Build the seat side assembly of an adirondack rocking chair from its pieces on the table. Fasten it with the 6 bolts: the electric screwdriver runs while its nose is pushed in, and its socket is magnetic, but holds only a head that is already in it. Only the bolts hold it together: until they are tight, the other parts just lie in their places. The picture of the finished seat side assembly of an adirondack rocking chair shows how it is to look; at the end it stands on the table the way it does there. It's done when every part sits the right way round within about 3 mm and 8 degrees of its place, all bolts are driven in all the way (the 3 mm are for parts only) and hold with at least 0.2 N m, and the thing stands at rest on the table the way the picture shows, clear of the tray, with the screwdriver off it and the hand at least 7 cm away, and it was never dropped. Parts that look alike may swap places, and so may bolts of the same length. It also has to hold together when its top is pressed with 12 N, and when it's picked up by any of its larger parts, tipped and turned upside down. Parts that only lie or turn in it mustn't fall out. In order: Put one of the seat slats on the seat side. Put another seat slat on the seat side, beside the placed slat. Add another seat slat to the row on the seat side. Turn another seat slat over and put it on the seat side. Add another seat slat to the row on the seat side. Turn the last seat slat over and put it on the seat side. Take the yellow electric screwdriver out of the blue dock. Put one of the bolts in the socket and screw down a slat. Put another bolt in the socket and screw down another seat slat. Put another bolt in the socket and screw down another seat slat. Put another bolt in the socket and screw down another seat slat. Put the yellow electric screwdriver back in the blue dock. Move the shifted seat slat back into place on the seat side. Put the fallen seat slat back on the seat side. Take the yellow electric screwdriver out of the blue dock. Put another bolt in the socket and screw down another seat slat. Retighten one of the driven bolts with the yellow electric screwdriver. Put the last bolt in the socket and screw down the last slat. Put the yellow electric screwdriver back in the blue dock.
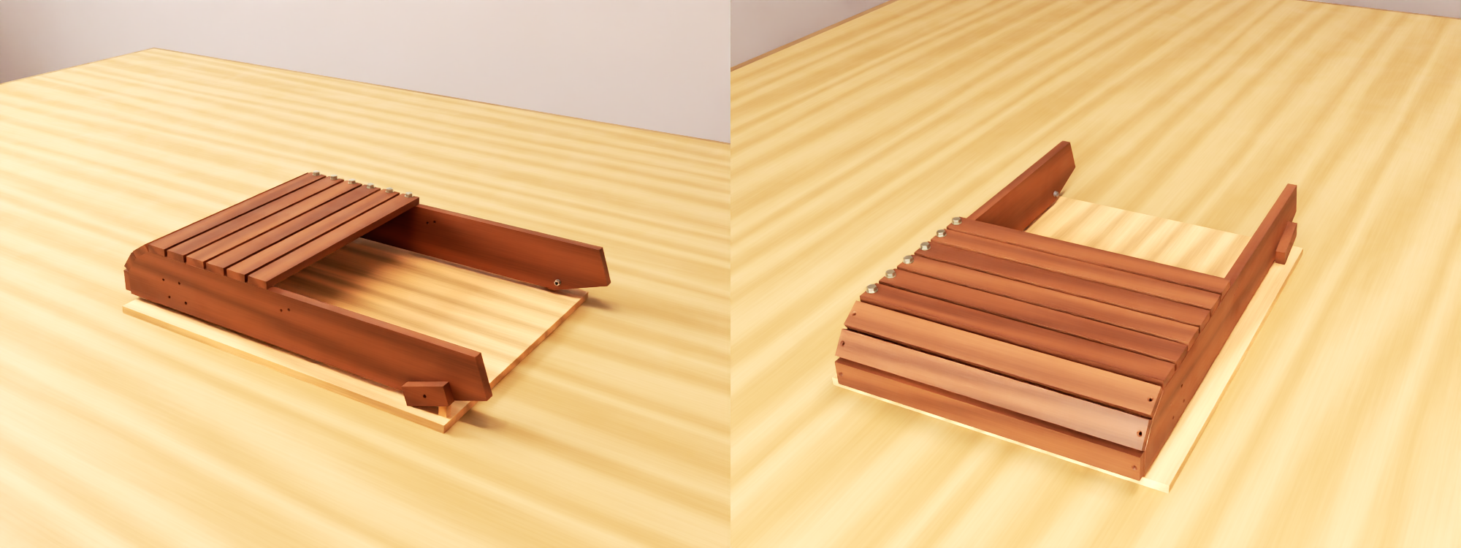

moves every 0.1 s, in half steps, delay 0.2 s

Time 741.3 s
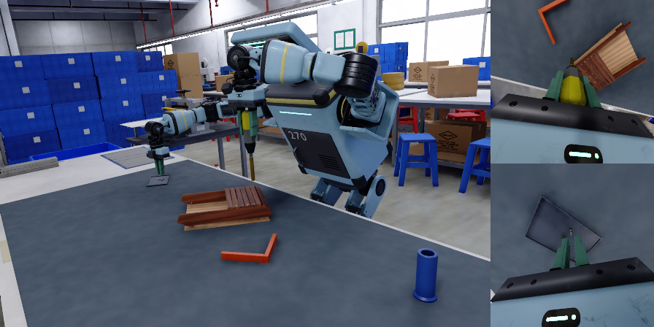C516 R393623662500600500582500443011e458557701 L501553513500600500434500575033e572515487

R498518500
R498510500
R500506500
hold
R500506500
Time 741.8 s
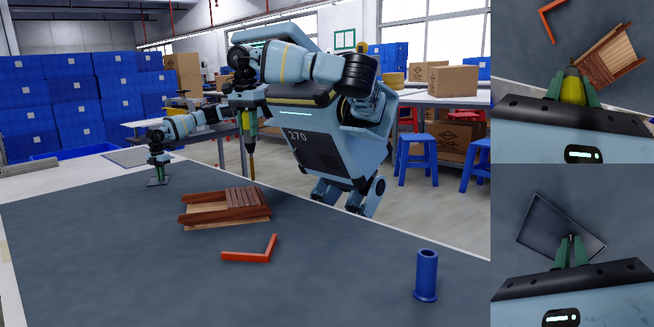C516 R393629661500600500583500444011e457558700 L501553513500600500434500575033e572515487

R500506500500500500497
hold
R500502500500500500497
hold
hold
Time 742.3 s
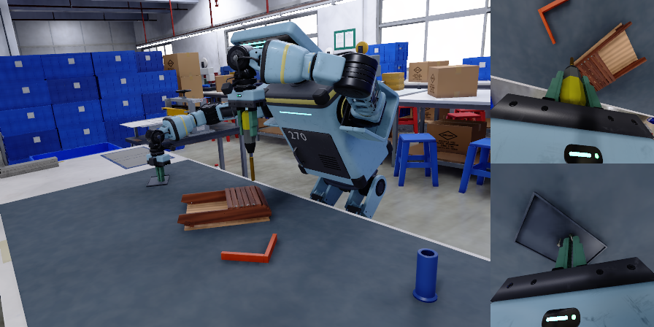C516 R393629661500600500583500444005e457559700 L501553513500600500434500575033e572515487

hold
hold
R500502500500500500507
hold
hold
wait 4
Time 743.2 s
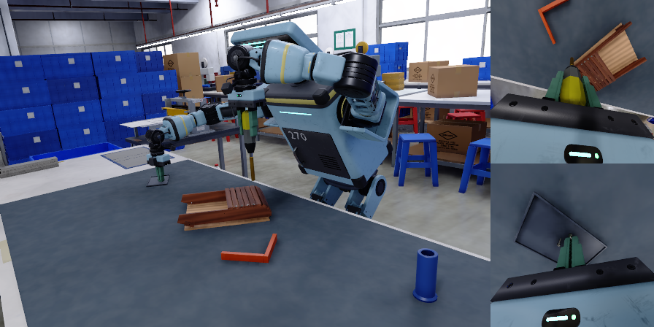C516 R393629661500600500583500444002e457559700 L501553513500600500434500575033e572515487

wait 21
R500498500
R500484502
R502466500500496500500
R508446490500488498500
R519442475497472497500
R542456458495446497500
R562474446493424497500
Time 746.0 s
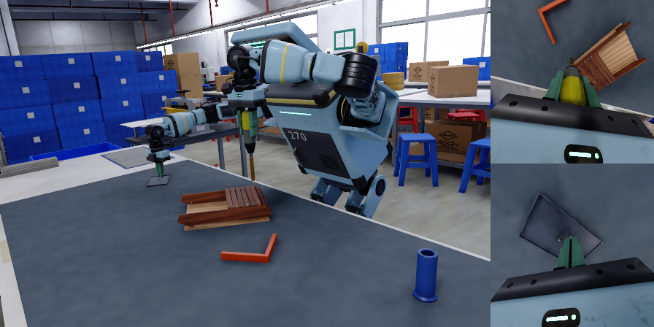C516 R393623660500600500585500448002e458557701 L501553513500600500434500575033e572515487

R568482438491414498500
R571488433491412496500
R575490430489410496500e500494500
R577492430487410499500
R575490430486412501500
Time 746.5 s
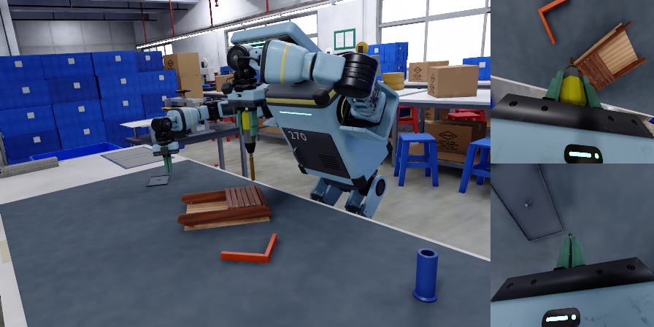C516 R411614644505600495597496523002e459554704 L501553513500600500434500575033e572515487

R573490429484412501500
R570490425480414500500
R567492422475414499500
R564494419471414500500e484506473
R563496415468416503500
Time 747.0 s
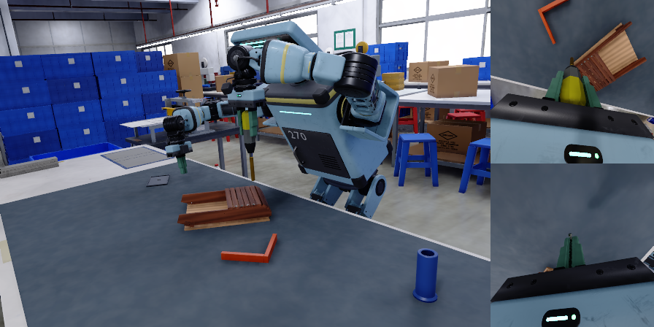C516 R429612626511599488555504583002e458555702 L501553513500600500434500575033e572515487

R564492410464420504500
R564490408460424503500
R561490405456426503500
R561492403452430506500
R557492404448436507500
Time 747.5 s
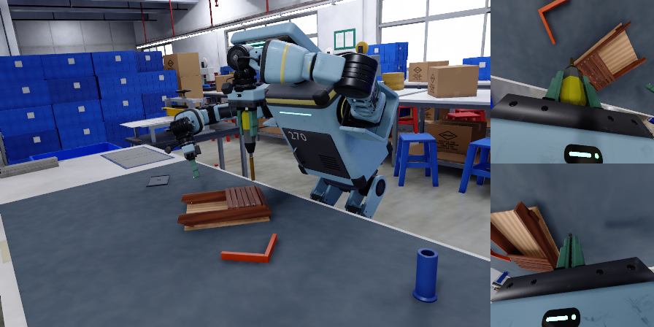C516 R447610602526592471481534592002e454559693 L501553513500600500434500575033e572515487

R555492406444440506500e495534456
R555490404442444508500
R555488404439450509500
R558490401435454512500
R554490402434460514500
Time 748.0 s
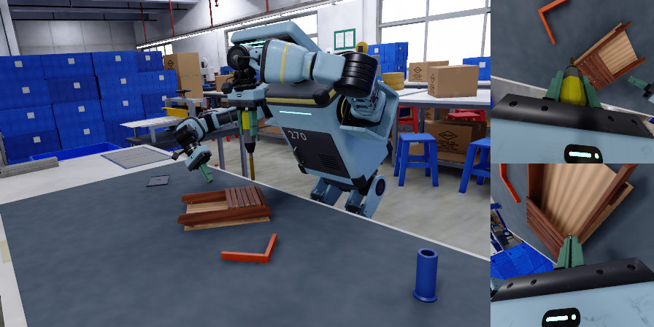C516 R463607576544575451435565540002e451569679 L501552513500600500434500575033e572514487

R554492402432462517500
R551494405430466519500
R553492405429470520500
R551490407429476522500
R553490407429482522500
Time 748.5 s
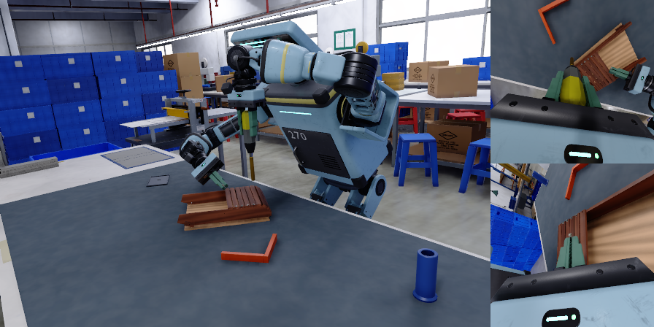C516 R479605549560544433424557469002e456586662 L501553513500600500434500575033e572515487

R555492412433488521500
R552496421443492519500
R548496430458496515500
R542498440475498509500
R536500447489500505500
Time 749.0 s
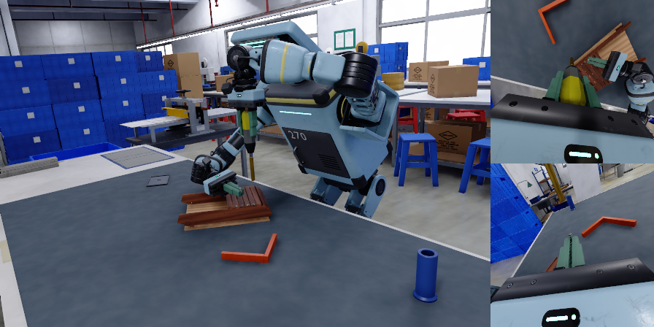C516 R493603525567511426426511434002e471604641 L501553513500600500434500575033e572515487

R528500461
R520500477
R510502490
hold
R500502500
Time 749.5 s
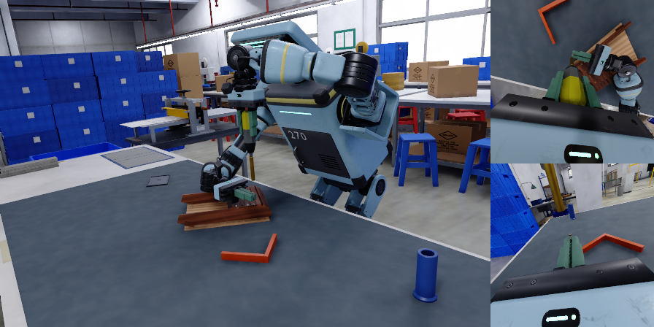C516 R502602512567505426426499433002e478606629 L501553513500600500434500575033e572515487

hold
hold
hold
hold
hold
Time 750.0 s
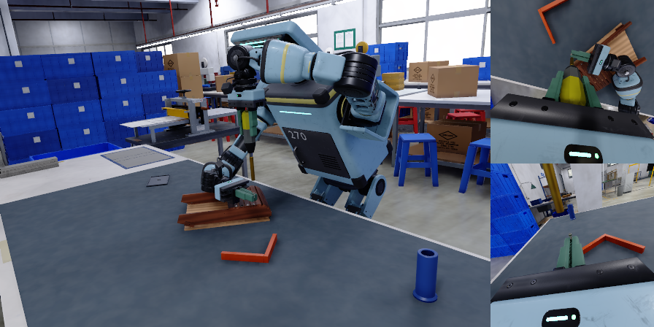C516 R502602512567505426426499433002e478606628 L501553513500600500434500575033e572515487

hold
hold
hold
hold
hold
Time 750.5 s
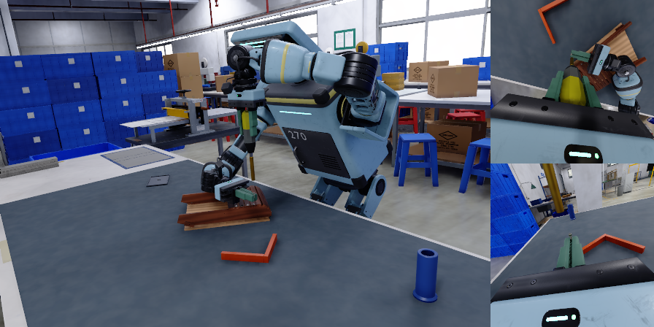C516 R502602512567505426426499433002e478606628 L501553513500600500434500575033e572515487

hold
hold
hold
hold
hold
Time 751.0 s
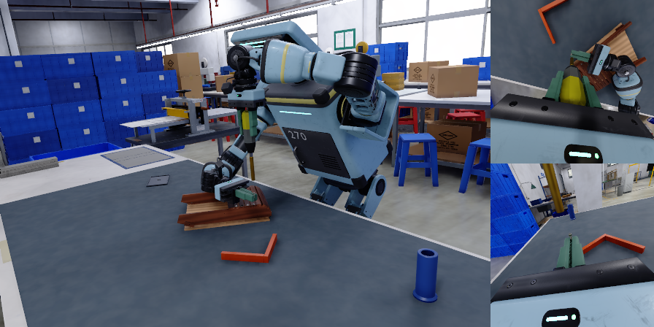C516 R502602512567505426426499433002e478606628 L501553513500600500434500575033e572515487

hold
hold
hold
hold
hold
